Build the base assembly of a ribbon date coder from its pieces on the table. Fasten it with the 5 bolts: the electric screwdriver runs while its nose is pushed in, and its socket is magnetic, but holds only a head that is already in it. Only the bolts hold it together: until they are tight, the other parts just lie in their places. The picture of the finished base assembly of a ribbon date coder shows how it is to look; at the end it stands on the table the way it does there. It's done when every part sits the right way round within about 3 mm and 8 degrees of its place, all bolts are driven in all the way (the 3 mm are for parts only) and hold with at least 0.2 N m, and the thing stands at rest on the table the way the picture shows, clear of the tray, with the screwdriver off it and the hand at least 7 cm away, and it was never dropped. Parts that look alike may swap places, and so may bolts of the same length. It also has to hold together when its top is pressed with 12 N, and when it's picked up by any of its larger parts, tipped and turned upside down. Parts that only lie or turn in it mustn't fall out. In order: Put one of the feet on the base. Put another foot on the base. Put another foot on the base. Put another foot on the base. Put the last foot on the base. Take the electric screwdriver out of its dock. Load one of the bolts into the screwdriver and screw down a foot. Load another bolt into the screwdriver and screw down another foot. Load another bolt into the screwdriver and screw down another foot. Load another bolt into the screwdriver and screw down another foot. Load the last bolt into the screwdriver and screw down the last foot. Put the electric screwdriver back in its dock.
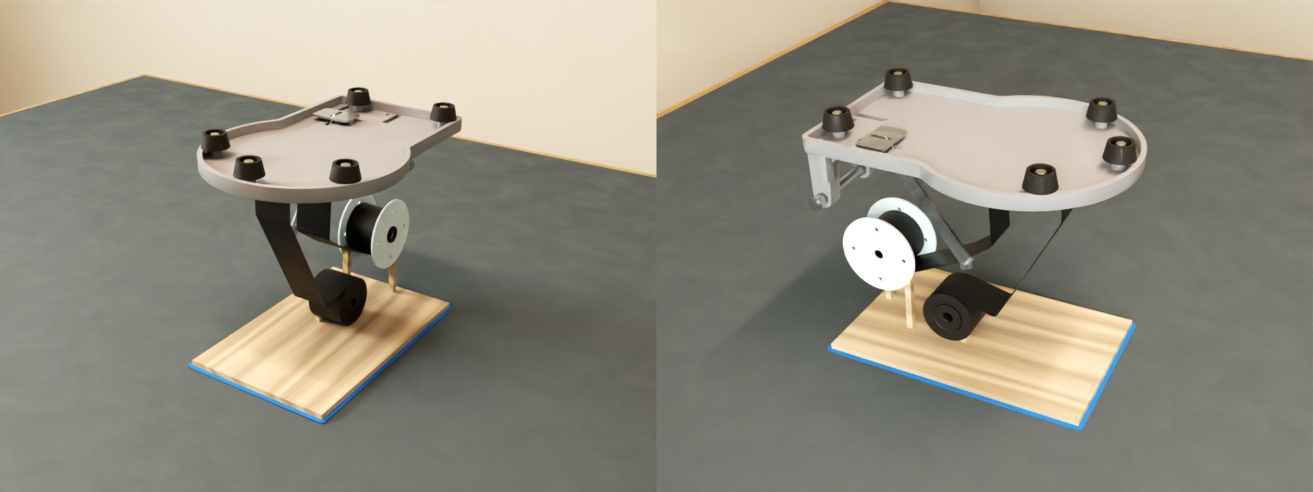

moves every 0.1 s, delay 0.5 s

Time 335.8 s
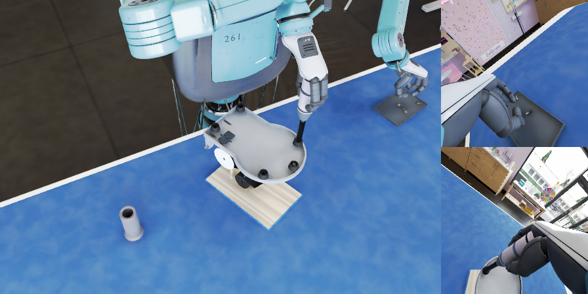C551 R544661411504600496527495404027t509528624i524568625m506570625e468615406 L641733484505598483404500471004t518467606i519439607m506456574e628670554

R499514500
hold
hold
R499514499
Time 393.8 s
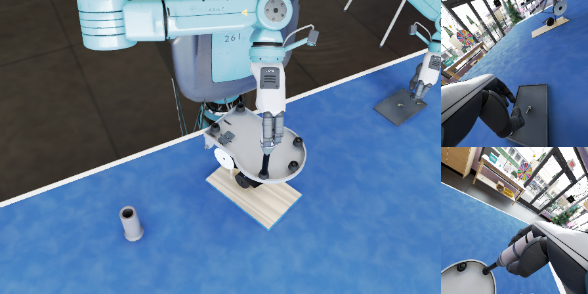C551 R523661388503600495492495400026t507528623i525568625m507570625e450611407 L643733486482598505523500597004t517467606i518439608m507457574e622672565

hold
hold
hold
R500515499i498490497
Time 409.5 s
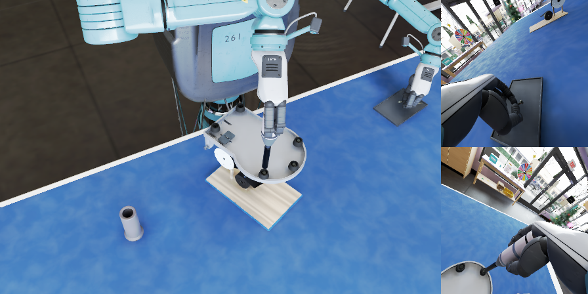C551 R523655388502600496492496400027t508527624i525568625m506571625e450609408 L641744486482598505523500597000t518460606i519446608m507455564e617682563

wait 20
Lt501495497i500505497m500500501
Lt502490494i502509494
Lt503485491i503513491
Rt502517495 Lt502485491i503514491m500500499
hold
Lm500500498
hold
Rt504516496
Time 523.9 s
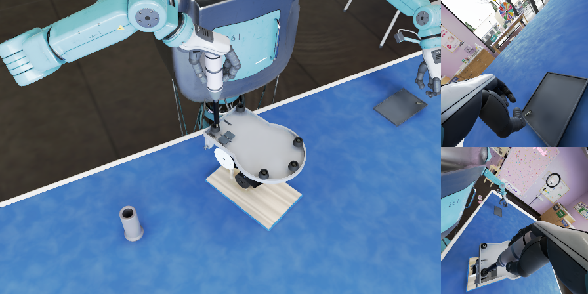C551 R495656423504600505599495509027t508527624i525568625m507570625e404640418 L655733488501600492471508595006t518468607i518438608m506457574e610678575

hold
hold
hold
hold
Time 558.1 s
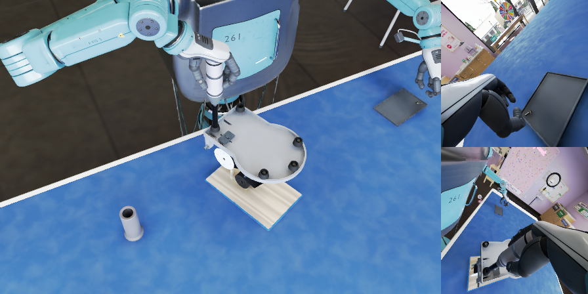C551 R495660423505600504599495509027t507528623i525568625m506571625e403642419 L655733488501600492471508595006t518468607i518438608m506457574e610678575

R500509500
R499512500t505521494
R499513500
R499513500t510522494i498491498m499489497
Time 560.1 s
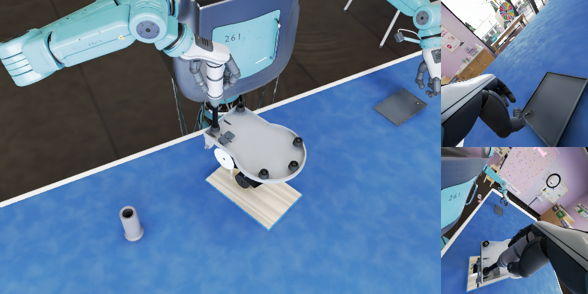C551 R495662423506600503599494510026t505528623i524567625m506571625e402642420 L655733488501600492471508595006t518468607i518438608m506457574e610678575

Ri498491497
hold
hold
hold
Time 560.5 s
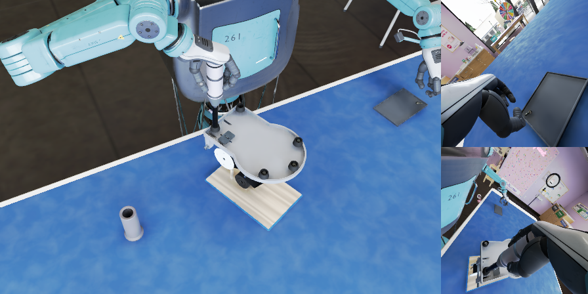C551 R495662423506600503599494509026t506528623i524567625m506571625e402642420 L655733489501600492471508595006t518468607i518438608m506457574e610678575

hold
hold
hold
hold
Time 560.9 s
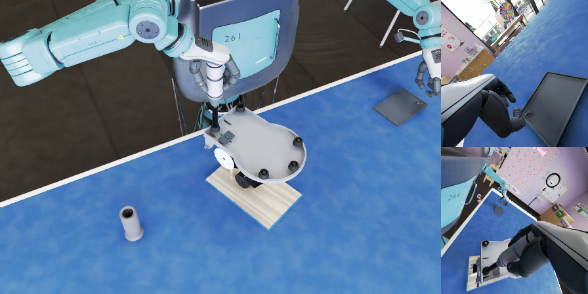C551 R495662423506600503599494509026t506528623i524568625m506570625e402642420 L655733488501600492471508595006t518468607i518438608m506457574e610678575

hold
hold
hold
hold
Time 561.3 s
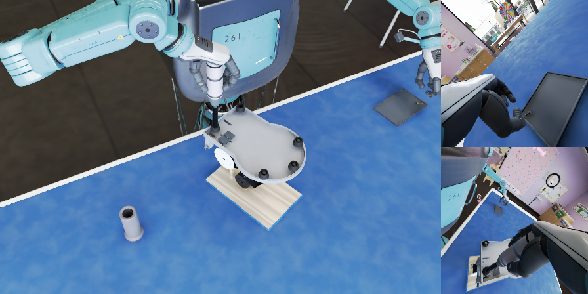C551 R495662423506600503599494509026t506528623i524568625m506570625e402642420 L655733488501600492471508595006t518468607i518438608m506457574e610678575

hold
Ri498491498
R499506501t510520495i498492498m500490497
R499499501
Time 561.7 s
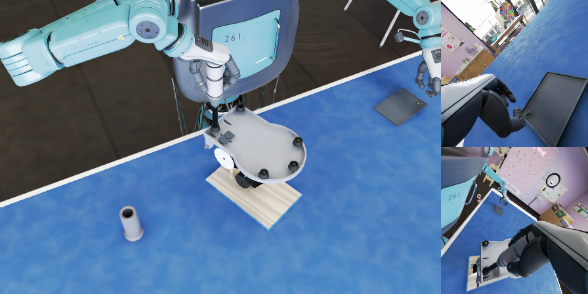C551 R495662423506600503599494509026t506528623i524568625m506570625e402642420 L655733488501600492471508595006t518468607i518438608m506457574e610678575

R500491501t510519495
R500485501t508519495m500491497
R500482501500500500500t506518495
R500483501t503518495
R500490500
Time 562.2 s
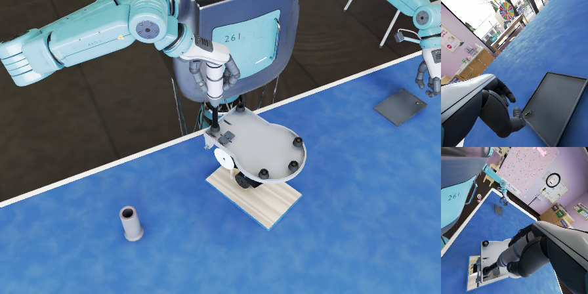C551 R495662423505600503599494509026t507528623i524568625m506571625e402642420 L655733488501600492471508595006t518468607i518438608m506457574e610678575

Rt502518495i499491498
R500498500
Rt502518495
Rm500492497
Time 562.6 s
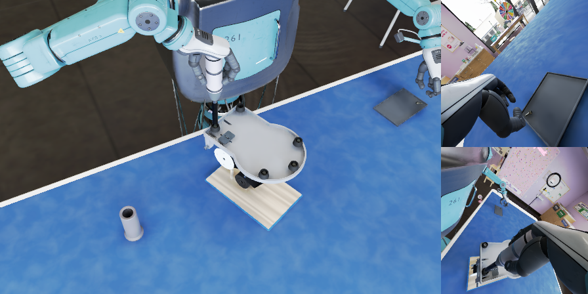C551 R494657423504600504599495510028t511527624i524569625m506570625e404641418 L655733488501600492471508595006t518468607i518438608m506457574e610678575

Ri498492498
hold
Rt502517495
hold
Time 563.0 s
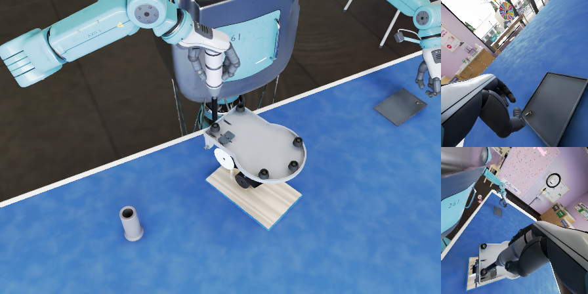C551 R494654423504600504599495510027t510527624i525569625m506570625e405640417 L655733488501600492471508595006t518468607i518438608m506457574e610678575

hold
Rt502517495
hold
hold
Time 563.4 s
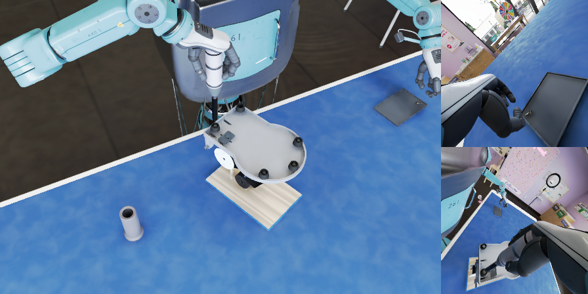C551 R494654423504600504599495510027t509527624i524569625m506570625e405640417 L655733488501600492471508595006t518468607i518438608m506457574e610678575

Rt502517495
hold
hold
hold
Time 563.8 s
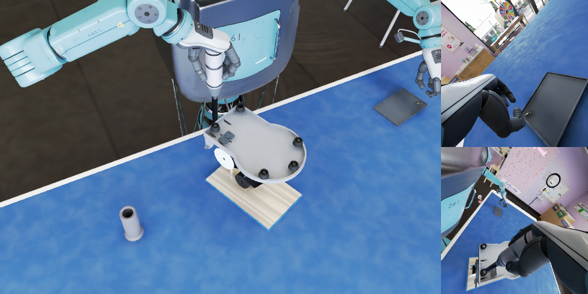C551 R494654423504600504599495510027t508527624i524569625m506570625e405640417 L655733488501600492471508595006t518468607i518438608m506457574e610678575

hold
hold
Rt502517495
hold
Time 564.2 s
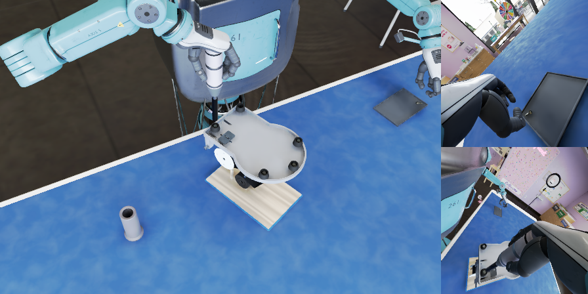C551 R494654423504600504599495510027t508528624i524569625m506571625e405640417 L655733488501600492471508595006t518468607i518438608m506457574e610678575

hold
hold
hold
hold
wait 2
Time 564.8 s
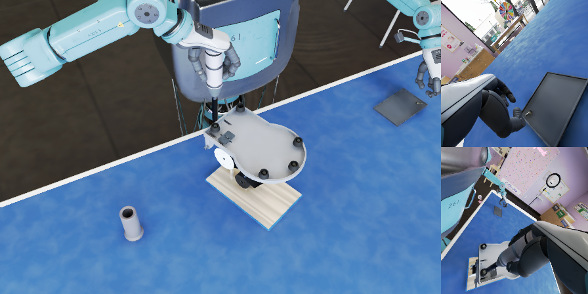C551 R494654423504600504599495510027t507528623i524569625m506571625e405640417 L655733488501600492471508595006t518468607i518438608m506457574e610678575

hold
hold
hold
hold
hold
Rt502516495
hold
Ri499493498
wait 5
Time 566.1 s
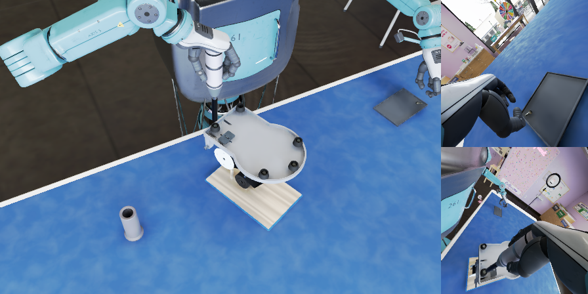C551 R494654423504600504599495510027t506528623i524568625m506571625e405640417 L655733488501600492471508595006t518468607i518438608m506457574e610678575

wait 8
Rt503517496
hold
hold
hold
hold
hold
L500501500
L499506500
L498512500
Rt504517495 L496517499
L496519498
L497519499
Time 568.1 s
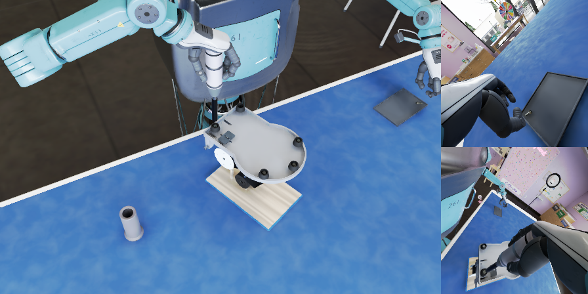C551 R494654423504600504599495510027t506528623i525568625m506571625e405640417 L655733488501600492471508595006t518468607i518438608m506457574e610678575

L498516500
L499512500
L500508500
L500504500
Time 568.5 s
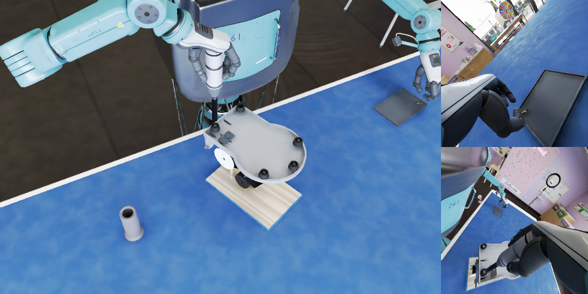C551 R494654423504600504599495510027t506528623i525568625m506571625e405640417 L654737488501600492471508595006t518468607i518438608m506457574e609680575

hold
hold
hold
hold
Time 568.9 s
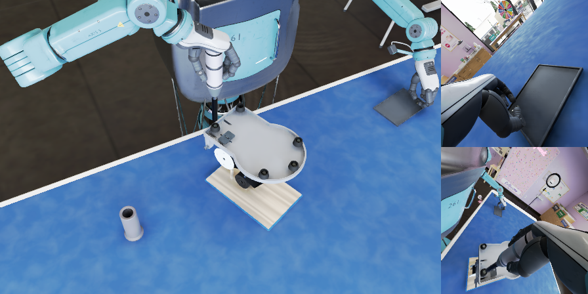C551 R494654423504600504599495510027t507528623i525568625m506571625e405640417 L653744488501600492471508595006t518468607i518438608m506457574e608682573

L500501500
L500503500
L500504500
L500504500
L500505501
L500507501
L500500500t499501501i500499500
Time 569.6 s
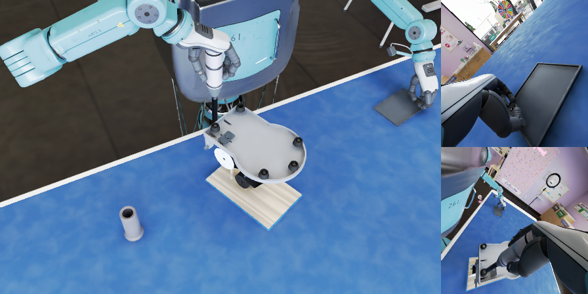C551 R494654423504600504599495510027t507528623i525568625m506571625e405640417 L653745488501600492471508595006t518468607i518438608m506457574e608683573

hold
Lt499502501
hold
Lt500501500
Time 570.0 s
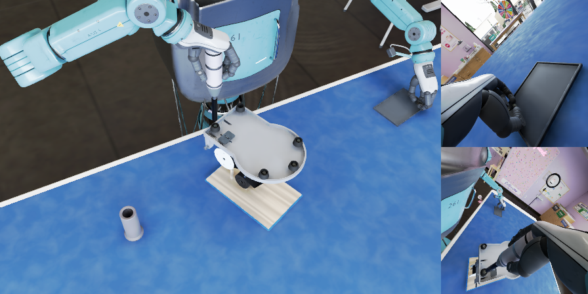C551 R494654423504600504599495510027t507528623i525568625m506571625e405640417 L653746488501600492471508595006t518468606i518438608m506457574e608683573

hold
Lt500499500i500502500
L500501501t500496500i500505500
L500502501
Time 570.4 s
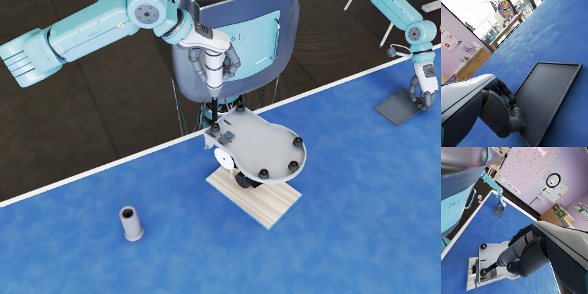C551 R494654423504600504599495510027t507528623i525568625m506571625e405640417 L653746488501600492471508595006t517468606i518437608m506457574e608683573

Lt500496501
Lt500498501
L500499500t500501500i500502499
L500503500t501499499i501505498m500500497
Lt501497498i501506497
L500502500m500500497
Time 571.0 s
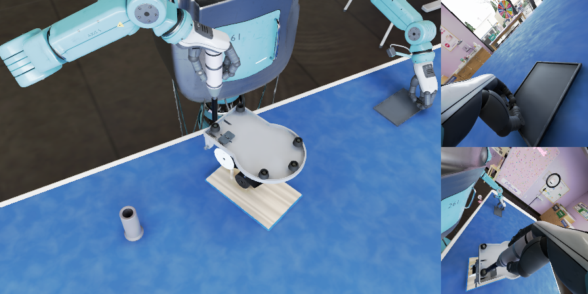C551 R494654423504600504599495510027t507528623i525568625m506571625e405640417 L653747488501600492471508595001t517466606i518441608m506457574e608683573

Lt501496498i501505498m500500497
Lt500497499m500500497
Lt500497499m500500497
Lt500497499i501505498m500500497
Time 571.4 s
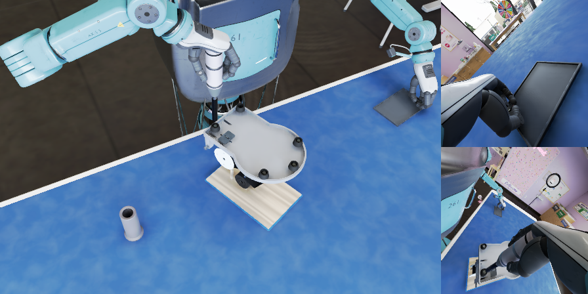C551 R494654423504600504599495510027t507528623i525568625m506571625e405640417 L653747488501600492471508595000t518464605i519444607m506457572e608683573

Lt500497499m500500497
L500501500i500502500m500500497
Li500502500m500500497
Lt500497500i500503500m500499498
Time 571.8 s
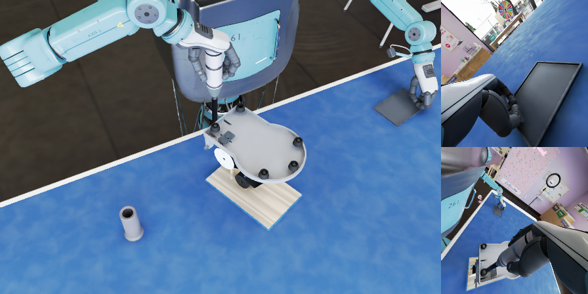C551 R494654423504600504599495510027t507528623i525568625m506571625e405640417 L653747488501600492471508595000t518462605i519446606m506457568e608683573

hold
L500500500m500499499
L500497500
L500493499
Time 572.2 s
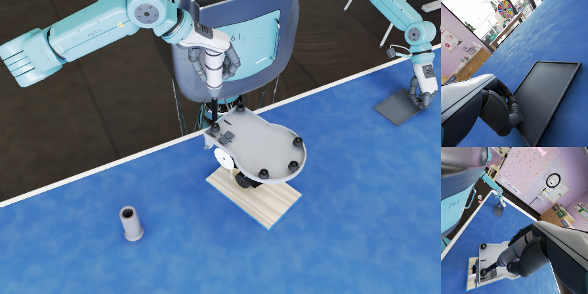C551 R494654423504600504599495510027t507528623i525568625m506571625e405640417 L653747488501600492471508595000t518461604i520449606m506457565e608683573

L500491499
L500501500
hold
hold
hold
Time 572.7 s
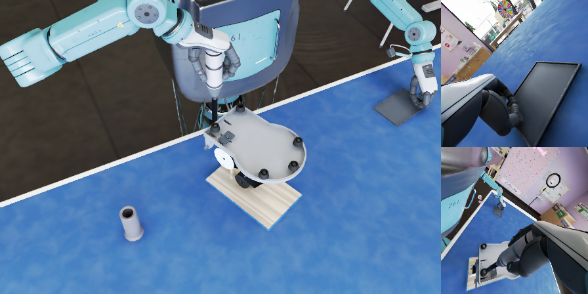C551 R494654423504600504599495510027t507528623i525568625m506571625e405640417 L653747488501600492471508595000t518460605i519449607m506455563e608683573

hold
hold
L500497501m500500501
L500492501500500499500
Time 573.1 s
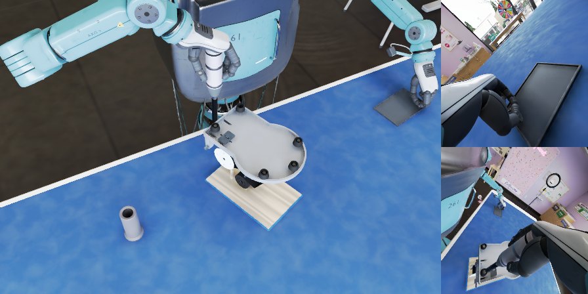C551 R494654423504600504599495510027t507528623i525568625m506571625e405640417 L653746488501600492471508595000t518460605i519449607m506455563e608683573

L500492500
hold
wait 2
Lm500500501
hold
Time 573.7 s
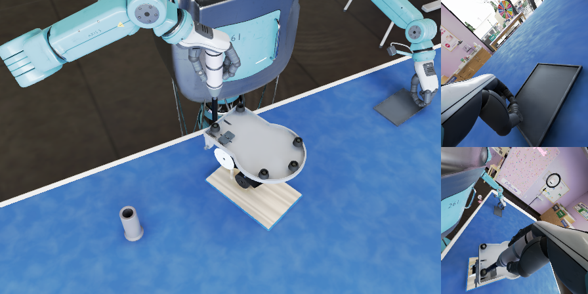C551 R494654423504600504599495510027t507528623i525568625m506571625e405640417 L653744488502600492471508595000t518460605i519449607m506455563e608682574

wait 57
Lt500498499i500501499m500500501
Lt500501500i500497500m500500502
Lt500505501i499492501m500501507
Lt500506501i499491501m500501505
Lm500500503
Lm500500502
L500496500m500500502
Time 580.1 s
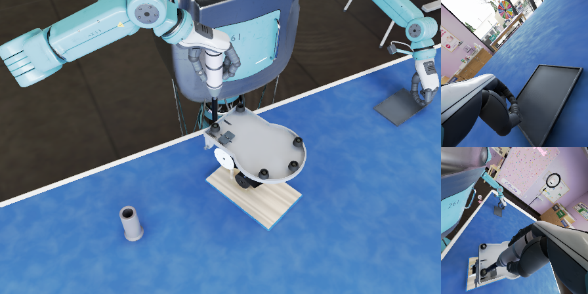C551 R494654423504600504599495510027t507528623i525568625m506571625e405640417 L653743488502600492471508595000t518460605i519449607m507455565e608682574

L500490500m500500502
L501483500t500502500i500499500m500500502
L502476501m500500502
L504477502t500502500i499498500
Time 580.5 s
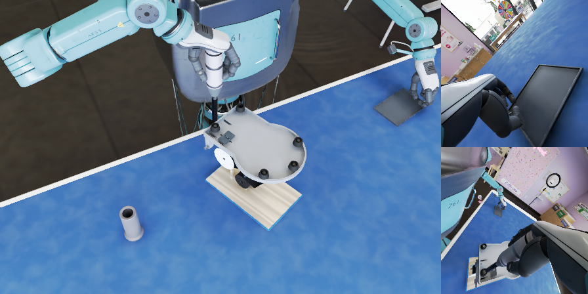C551 R494654423504600504599495510027t507528623i525568625m506571625e405640417 L653743488502600492471508595003t518466606i518440608m507456570e608682574

L505487501500499500500m500500501
L505495500i500499500
hold
hold
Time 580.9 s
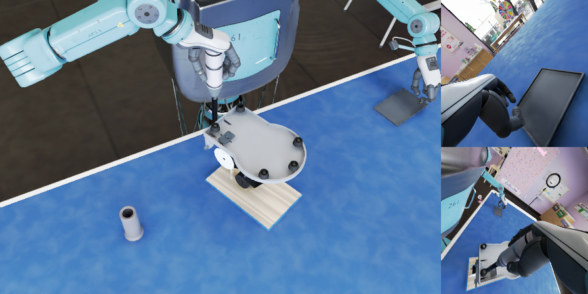C551 R494654423504600504599495510027t507528623i525568625m506571625e405640417 L653738488502600492471508595004t518467606i518439608m507456573e608681575

L500500501
hold
hold
hold
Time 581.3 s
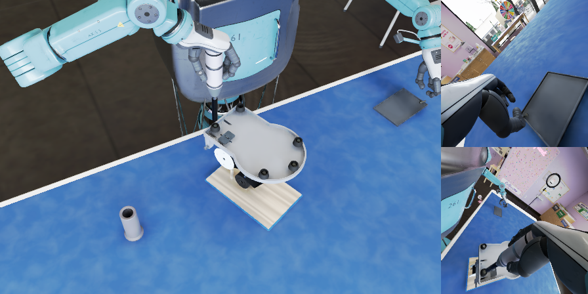C551 R494654423504600504599495510027t507528623i525568625m506571625e405640417 L655733488502600492470508595006t517469606i518437608m507457574e609679575

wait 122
L499500499i500501500
L496495496501502500500
L492488490501504500500
L484483481501507500500t500499500
L476481473501510500500t501500500
L470481468501512500500t500499500
L468482466501513500500i500501500
L468483465501514500500
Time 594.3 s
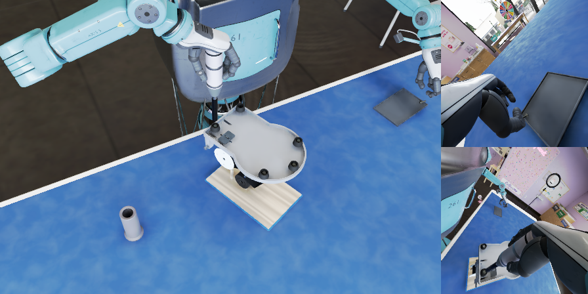C551 R494654423504600504599495510027t507528623i525568625m506571625e405640417 L654732488502600493471507595006t517469606i518438608m507457574e610678575

L469484466501514501500t500499500
L474486471501511501500e526473476
L479489476501509501500
L482491480500507500500e517476479
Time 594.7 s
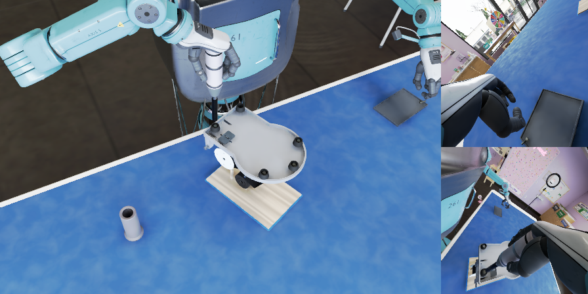C551 R494654423504600504599495510027t507528623i525568625m506571625e405640417 L645725478502600494484506599006t518468606i518438608m507457574e615675571

L483491481500507500500e509497481
L480491478500508501500e502526478
L477489473500510501500
L473488470501511500500
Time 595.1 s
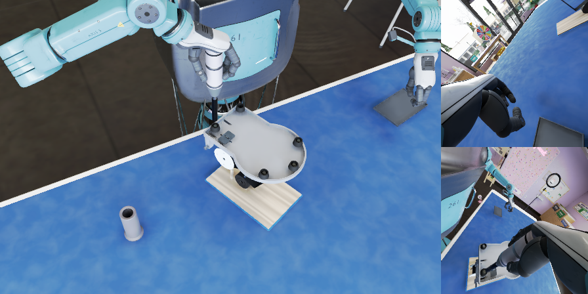C551 R494654423504600504599495510027t507528623i525568625m506571625e405640417 L632718464501600496503504600005t518467606i518439608m507457574e626666562

L470487467501512500500
L469488466501513500500
L472490469501512500500
L477493475501510500500
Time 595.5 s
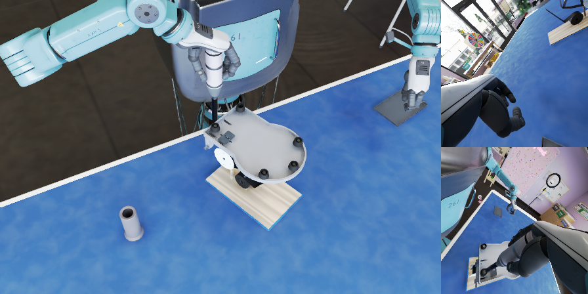C551 R494654423504600504599495510027t507528623i525568625m506571625e405640417 L624714456500600497514502599004t518467606i518439608m507457574e631664553

L484497482500507500500
L491500489500504500500
L496500496
L499500499
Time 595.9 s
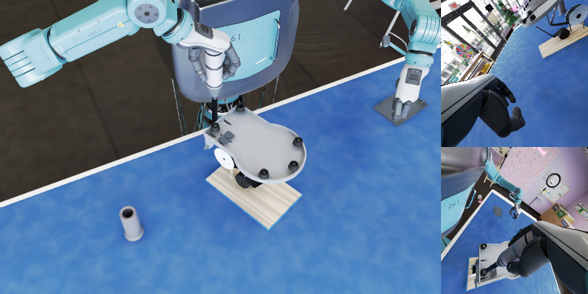C551 R494654423504600504599495510027t507528623i525568625m506571625e405640417 L613710444500600499529501596004t518467606i518439608m507457574e630678535

hold
hold
hold
hold
